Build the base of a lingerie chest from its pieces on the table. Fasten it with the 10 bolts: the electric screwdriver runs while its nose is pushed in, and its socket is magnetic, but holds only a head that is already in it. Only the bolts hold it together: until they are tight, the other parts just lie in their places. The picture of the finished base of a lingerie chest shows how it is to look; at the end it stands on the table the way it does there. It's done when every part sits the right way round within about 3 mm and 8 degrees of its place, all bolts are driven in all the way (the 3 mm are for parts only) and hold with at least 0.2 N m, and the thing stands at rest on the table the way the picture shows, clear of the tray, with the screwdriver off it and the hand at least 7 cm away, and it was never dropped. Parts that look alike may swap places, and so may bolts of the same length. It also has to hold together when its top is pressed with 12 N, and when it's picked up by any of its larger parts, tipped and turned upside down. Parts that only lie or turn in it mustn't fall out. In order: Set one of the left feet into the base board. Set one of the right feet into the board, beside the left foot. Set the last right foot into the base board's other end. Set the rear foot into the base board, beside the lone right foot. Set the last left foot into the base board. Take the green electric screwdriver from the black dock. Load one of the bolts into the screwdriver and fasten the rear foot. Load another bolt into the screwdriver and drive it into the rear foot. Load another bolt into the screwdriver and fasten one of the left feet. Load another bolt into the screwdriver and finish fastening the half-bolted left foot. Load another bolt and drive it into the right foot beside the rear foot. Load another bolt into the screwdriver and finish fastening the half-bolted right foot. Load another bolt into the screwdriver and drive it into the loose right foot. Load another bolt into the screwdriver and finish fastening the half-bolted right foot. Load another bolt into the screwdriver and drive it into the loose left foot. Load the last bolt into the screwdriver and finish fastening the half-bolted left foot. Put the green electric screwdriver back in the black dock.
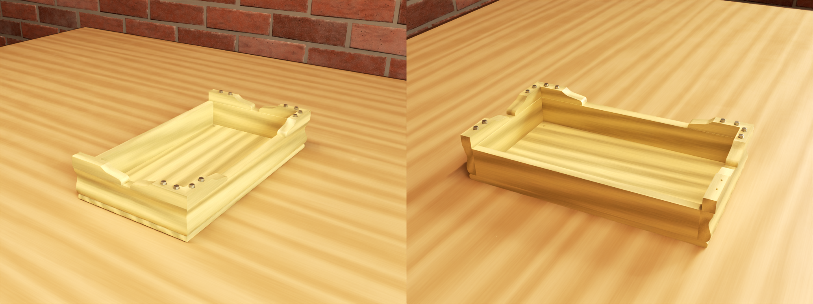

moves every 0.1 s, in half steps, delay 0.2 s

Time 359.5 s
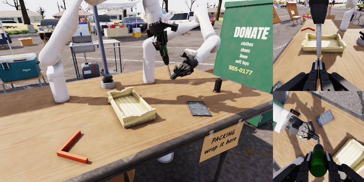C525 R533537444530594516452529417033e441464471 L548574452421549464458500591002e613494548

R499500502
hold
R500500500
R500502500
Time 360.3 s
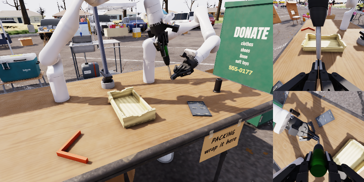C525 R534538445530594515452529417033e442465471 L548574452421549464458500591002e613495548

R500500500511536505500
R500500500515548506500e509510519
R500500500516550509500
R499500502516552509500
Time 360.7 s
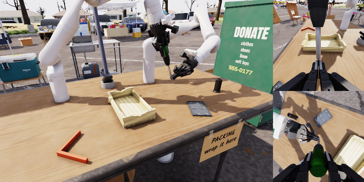C525 R534538445530594515441531425033e442465472 L548574452421549464458500591002e613495548

R500498500516552509500
R500498500516550509500
R500498500516550509500
R498498499516552509500e507508512
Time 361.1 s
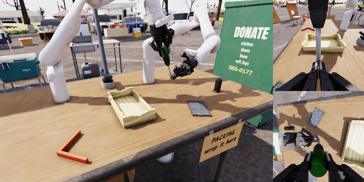C525 R535538445530594515414533461033e444467475 L548574452421549464458500591002e613495548

R500498500514546508500
R500498500509528505500e509510511
hold
hold
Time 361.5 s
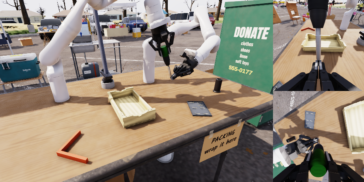C525 R535538445530594515405531493033e445469476 L548574452421549464458500591002e613494548

hold
hold
hold
hold
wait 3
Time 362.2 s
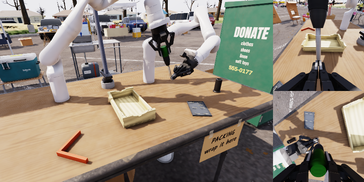C525 R535538445530594515405530498033e446470477 L548574452421549464458500591002e613495548

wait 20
L500498500498500499514
L500500500498500499503
hold
R496500499 L502500501
R493500496 L506496502
R482498497 L512496501501500498500
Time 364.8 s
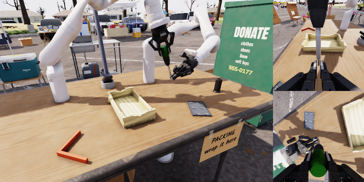C525 R535538445529594515405530498033e446470477 L548574452421549463458501591008e613495548

R469498499498498501500 L519498499500502492500
R449502504495494503500 L525508493501506484500
R430504511494492505500 L530518484500508473500
R416508517493490508500 L533526474501512463500
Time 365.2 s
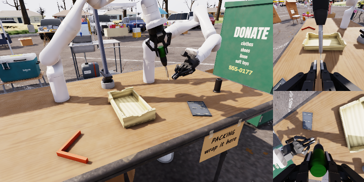C525 R530538444529595514405529496033e443467479 L551573452422552464459502591008e612493549

R406512522491488510500e447464545 L539534468501516454500
R400514527490486512500 L538540463502518451500
R398512528490484512500 L539542461503520449500
R398512526490484514500 L539540461505522447500
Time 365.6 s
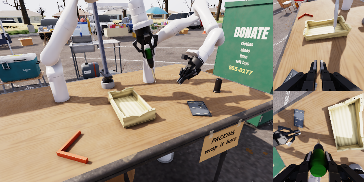C525 R511541448523597511404524487033e433459486 L559580447436572471470512595008e608484538

R398512526492484514500 L541540460507522448500
R400514527492484512500e432470524 L539540459508524450500
R400514527492486512500 L539540459510526451500
R400516529492486514500 L539538461512524453500
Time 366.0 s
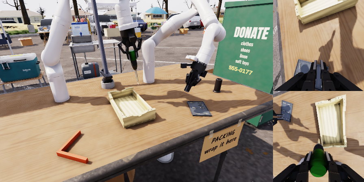C525 R490544453514599507404515474033e418451493 L567589438462591483491515599008e598473519

R400514527492484514500 L535538465513522456500
R411516526494486513500 L529538471513518464500
R427520522495488509500e448484499 L519536477510514474500
R447522516496492507500 L512536489507508483500
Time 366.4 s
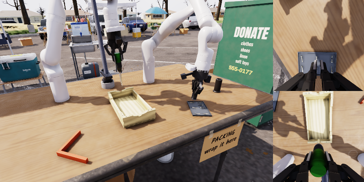C525 R469548458505600502407505463033e401445495 L575597431490599496512505599008e586470498

R466522511498496506500 L503532497
R484520506499498504500 L502524501501502496500
R495518503 L499516502
R500510500 L498508501
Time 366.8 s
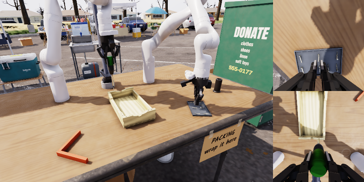C525 R459552461501600500409501459033e393442495 L577603428499600500517500599008e581472487

R500506500
hold
hold
hold
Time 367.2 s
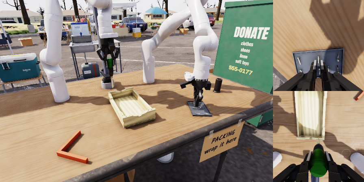C525 R458555461500600499409500458033e394443496 L577605428500600500518500598008e581473486

hold
hold
hold
hold
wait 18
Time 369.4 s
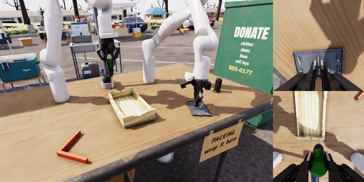C525 R458555461500600499409500458033e394443496 L577605428500600500517500598008e581473486

hold
hold
hold
hold
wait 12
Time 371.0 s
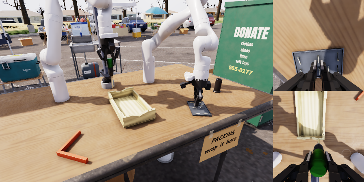C525 R458555461500600499409500458033e394443496 L577605428500600500517500598008e581473486

hold
hold
hold
hold
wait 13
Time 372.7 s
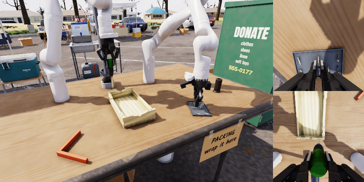C525 R458555461500600499409500458033e394443496 L577605428500600500517500598008e581473486

hold
hold
hold
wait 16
L500502500
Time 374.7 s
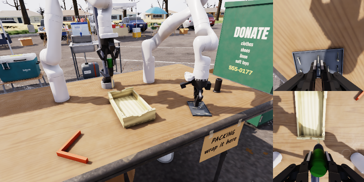C525 R458555461500600500409500458033e394443496 L577605428500600500517500598008e581473486

R502500501 L500504500
R501502502 L500508500
L500512500
R500502500 L500514500498502499500
L500512500
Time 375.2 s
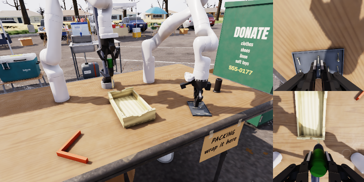C525 R458555462500600500409500458033e394443496 L577606428500600500517500598008e581473486

R501502498 L500510500
hold
R500502500 L500504500
L500504500
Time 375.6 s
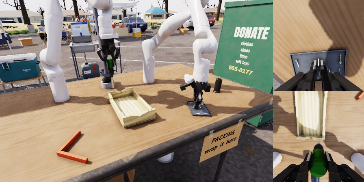C525 R458556462500600500409500458033e394443496 L577609428501600499518500598008e582474485

R500502500
L500504500500500500492
hold
hold
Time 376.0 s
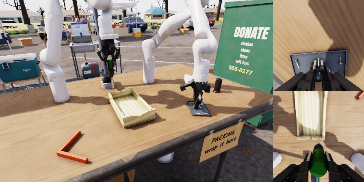C525 R458557462500600499409500458033e395443497 L577609428500600499518500598008e582475485

hold
L500498500
hold
L500498500
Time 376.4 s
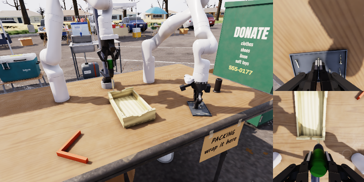C525 R458557462500600499409500458033e395443497 L577609428500600500518500598002e582475484

L500504500
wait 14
L500502500
R500502500 L499496502
R498506499 L499488502
R498512499 L498474501499498502500
R498516499 L498466501499498504500
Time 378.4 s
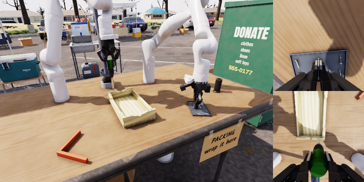C525 R458557462500600500409500458033e395443497 L577609428500600500518500598002e582475485

R498516501 L494462505498496508500
R498512501 L486464511496492513500
R498510501 L480466517492486521500
R496512501 L475470522490484526500
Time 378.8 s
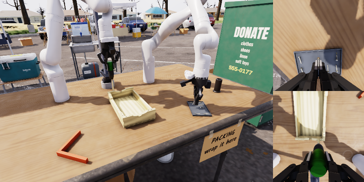C525 R458560462501600500409500458033e396444497 L577602429498600498517502599002e582471489

R496510501 L472474523490484528500
L470474523491482531500
L470474524492482533500
R496508501 L470474524492482533500
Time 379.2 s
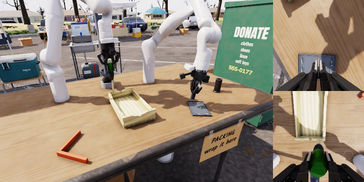C525 R458561462501600500409501458033e396444497 L571596433482598491505510599002e587469502

L470476524492484533500
L472476525494484534500
R498508501 L472474525496484534500
L470474524497484532500
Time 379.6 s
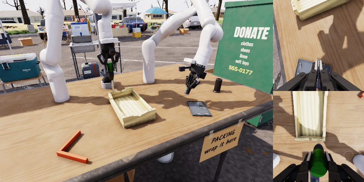C525 R458561462501600500409501458033e396444497 L565590438463591482489516598002e596472516

L470474524497484532500
R496508501 L470474523498486535500
L472474523498488535500
L472476525498488535500
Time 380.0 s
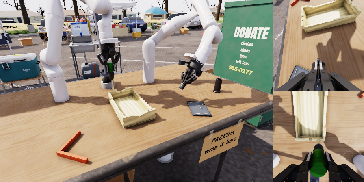C525 R458561462501600500409501458033e397444497 L559584443446580473474514596002e603477529

R498508501 L472474525500488535500
L472474523501488534500
L475476520502490530500
R496508501 L480482517501492525500
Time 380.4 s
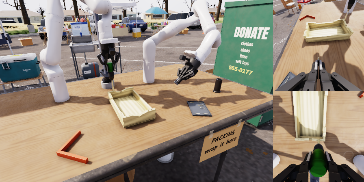C525 R458561462501600500409501458033e396444497 L554579447433566467464509593002e609486541

L485488514501496519500
L491492510500498513500
hold
L500500500499500502500
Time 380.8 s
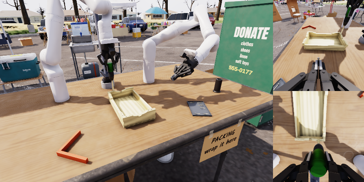C525 R458562462501600500409501458033e396444497 L548574452422551463456500590002e613494548

R498508501
L500500500
hold
R496508501
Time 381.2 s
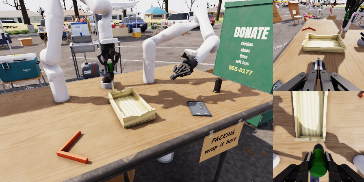C525 R458562462501600500409501458033e397444497 L548574452421548462456499590002e613495549

hold
hold
R495508503
hold
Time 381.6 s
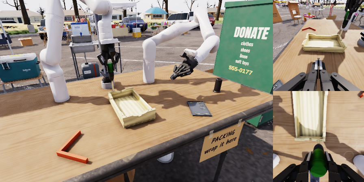C525 R458562462501600500409501458033e397444497 L548574452421549462456499590002e613495549

hold
R498508501
hold
hold
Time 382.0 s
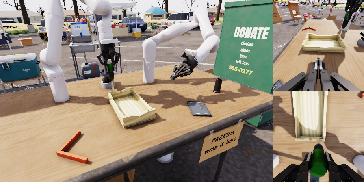C525 R458562462501600499409501458033e396444497 L548574452421549462456499590002e613495549

hold
R496508501
hold
hold
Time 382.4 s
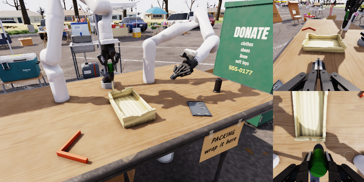C525 R458562462501600499409501458033e397444497 L548574452421549462456499590002e613495549

R495508503
hold
hold
hold
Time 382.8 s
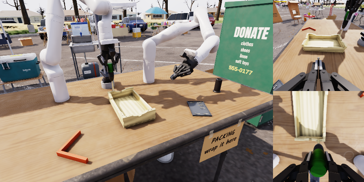C525 R458562462501600499409501458033e397444497 L548574452421549462456499590002e613495549

R496508501
hold
hold
hold
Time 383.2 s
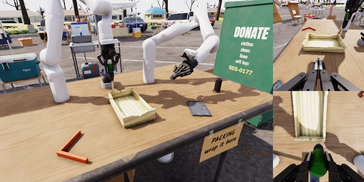C525 R458562462501600499409501458033e397444497 L548574452421549462456499590002e613495549

hold
R498508501
hold
R496508501
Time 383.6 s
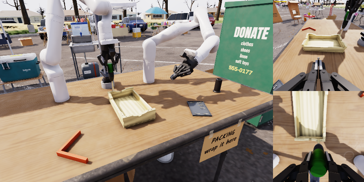C525 R458563462501600500409501458033e397444497 L548574452421549462456499590002e613495549

hold
hold
hold
hold
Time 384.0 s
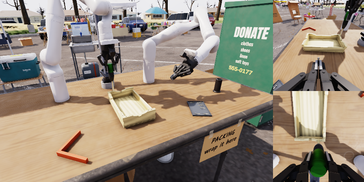C525 R458563462501600500409501458033e397444497 L548574452421549462456499590002e613495549

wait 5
R497506503
R498504501
R496500499504500501500
R496498493507500498500
R491498487512500495500
R491500483516500494500
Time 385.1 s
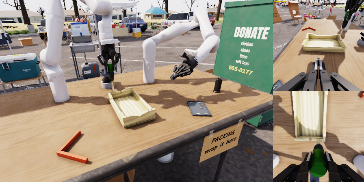C525 R458562461501600500409501458033e397444497 L548574452421549462456499590002e613495549

R486502475521500492500
R485504473524500490500
R483506472524500488500
R483508472524500488500
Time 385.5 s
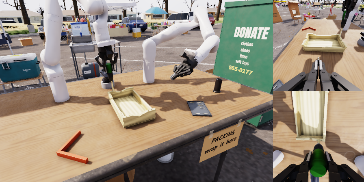C525 R456562457506599512410510459033e397442488 L548574452421549462456499590002e613495549

R483510472524500488500
R483512472524502488500
R486512475520500489500
R488508478517500491500
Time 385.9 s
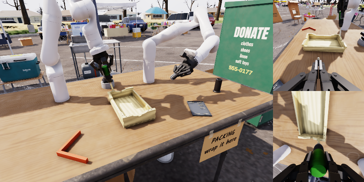C525 R453563451514594530411526462033e402442477 L548574452421549462456499590002e613495549

R490500478514500494500
R491490481509500497500
R503480482503498497500
R517472486497494495500e497498503
